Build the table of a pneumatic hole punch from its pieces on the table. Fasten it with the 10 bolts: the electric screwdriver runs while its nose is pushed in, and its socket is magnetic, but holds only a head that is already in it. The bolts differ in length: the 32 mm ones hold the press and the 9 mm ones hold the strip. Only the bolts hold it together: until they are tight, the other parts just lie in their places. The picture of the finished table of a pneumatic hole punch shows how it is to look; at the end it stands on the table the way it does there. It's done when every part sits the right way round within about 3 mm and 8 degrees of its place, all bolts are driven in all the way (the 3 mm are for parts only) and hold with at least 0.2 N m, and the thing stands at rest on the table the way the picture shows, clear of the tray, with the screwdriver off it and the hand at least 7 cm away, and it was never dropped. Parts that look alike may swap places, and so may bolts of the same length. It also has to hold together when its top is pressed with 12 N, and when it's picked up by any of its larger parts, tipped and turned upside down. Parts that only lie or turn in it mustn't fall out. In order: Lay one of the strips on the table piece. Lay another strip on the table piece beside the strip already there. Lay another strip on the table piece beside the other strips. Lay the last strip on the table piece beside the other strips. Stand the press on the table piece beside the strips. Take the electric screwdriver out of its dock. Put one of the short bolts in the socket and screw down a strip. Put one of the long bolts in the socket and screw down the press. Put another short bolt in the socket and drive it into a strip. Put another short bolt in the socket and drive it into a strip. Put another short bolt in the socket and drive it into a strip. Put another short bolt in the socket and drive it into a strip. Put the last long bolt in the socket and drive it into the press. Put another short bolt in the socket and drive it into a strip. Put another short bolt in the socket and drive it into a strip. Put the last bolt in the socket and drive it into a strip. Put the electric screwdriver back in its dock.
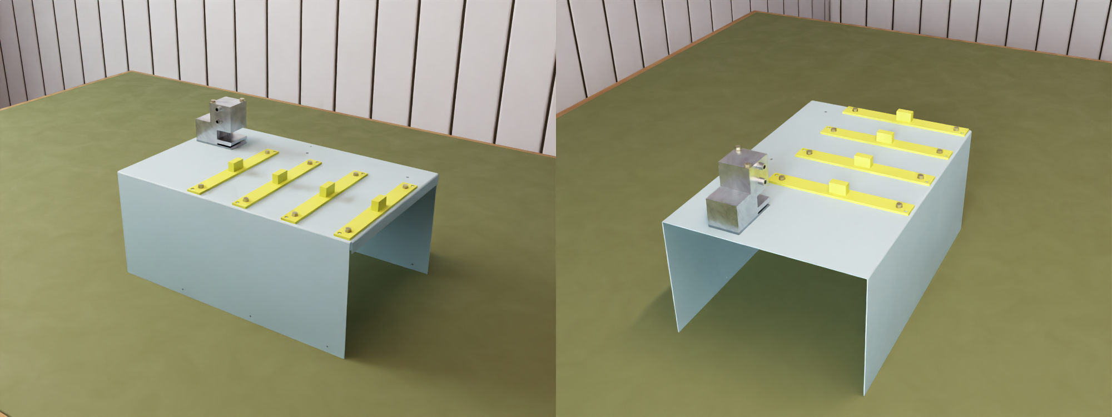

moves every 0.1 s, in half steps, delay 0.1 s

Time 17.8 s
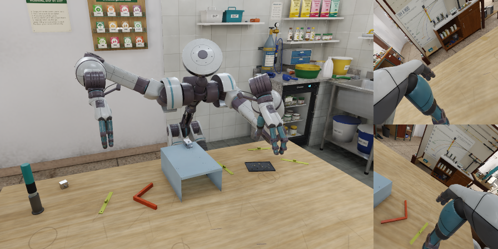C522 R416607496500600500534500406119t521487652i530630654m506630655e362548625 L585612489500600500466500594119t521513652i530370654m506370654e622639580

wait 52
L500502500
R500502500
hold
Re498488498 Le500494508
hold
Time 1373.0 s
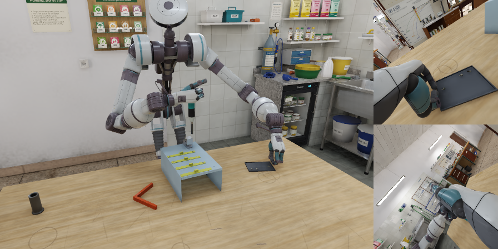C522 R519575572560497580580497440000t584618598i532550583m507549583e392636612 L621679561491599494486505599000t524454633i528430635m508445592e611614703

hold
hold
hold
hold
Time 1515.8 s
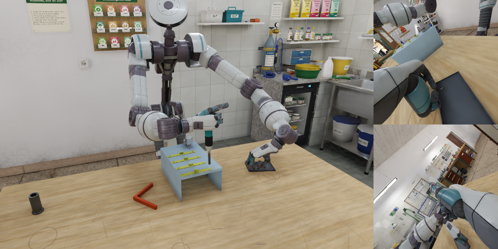C522 R537589517561500580580499439000t584618598i532547578m506548582e433618588 L594680548493600502599507512000t524455633i527428635m509446593e604592647

L500498502500490500500
L500496504500480498500
L500496506500468498500
L498496508500460498500
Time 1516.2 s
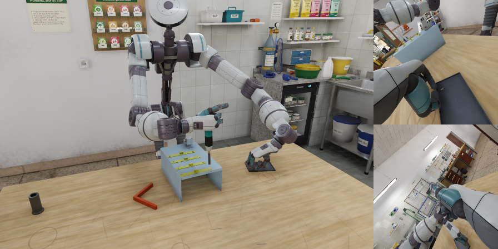C522 R537589516561500580580499439000t584618598i532547578m506548582e433618588 L594680548493600502598506519000t524455633i527428635m509446593e606593650

L497496510500450498500e546500575
L497496512500444496500
L497494512498442496500
L497494512498442498500
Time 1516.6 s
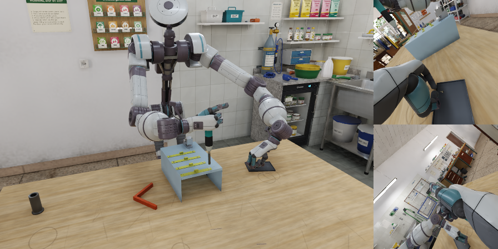C522 R537589517561500580580499439000t584618598i532547578m506548582e433618588 L594679549495600502587503550000t524455633i527428635m509446593e614593664

L497494510498440498500
L497496510498440498500e535474556
L495496510498442496500
L496494508498444496500e519490543
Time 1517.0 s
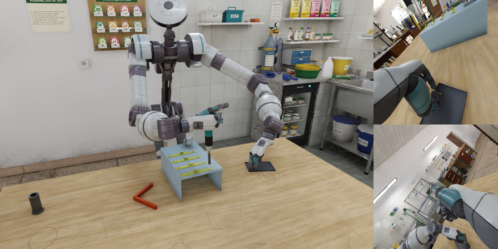C522 R537589517561500580580499439000t584618598i532547578m506548582e433618588 L593678551497600500559501580000t524455633i527428635m509446593e621590676

L493496510500444498500e503520544
L493498510500444498500e491540544
L498496508498442496500
L498498506498440496500
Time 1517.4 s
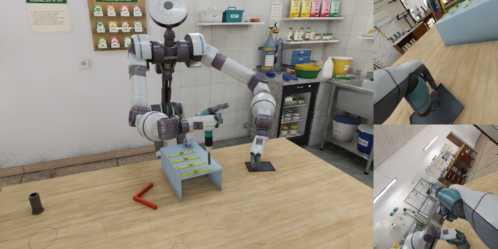C522 R537589517561500580580499439000t584618598i532547578m506548582e433618588 L592677553499600500524500597000t524455633i527428635m509446593e623591685

L498502506498440498500
L498502506498440498500
L498502506498440498500
L498502506498440498500
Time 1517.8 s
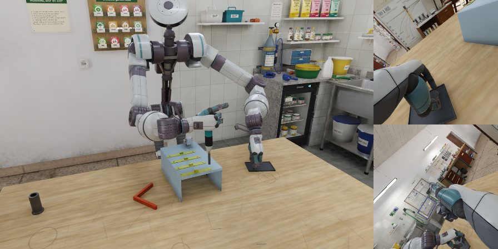C522 R537589517561500580580499439000t584618598i532547578m506548582e433618588 L592677554499600499483500599000t524455633i527428635m509446593e619599689

L498504506500440496500
L498504506500440496500e467542482
L498502506500440498500
L498504508500440498500
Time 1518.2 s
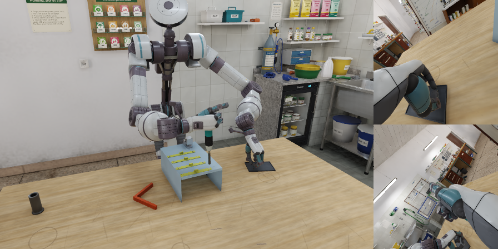C522 R537589517561500580580499440000t584618598i532547578m506548582e433618588 L592678555499600498445501583000t524455633i527428635m509446593e613608688

L498504508500440498500
L498504508502440496500e456536461
L498504508502440496500
L496502506502440498500
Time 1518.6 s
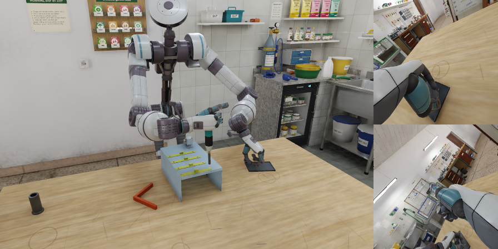C522 R537589517560500580580499440000t584618598i532547578m506548582e433618588 L592679557500600498416501554000t524455633i527428635m509446593e606615683

L496504508502440498500e459522451
L498502506502444498500
L498500504502450498500e465512454
L498504506502458498500
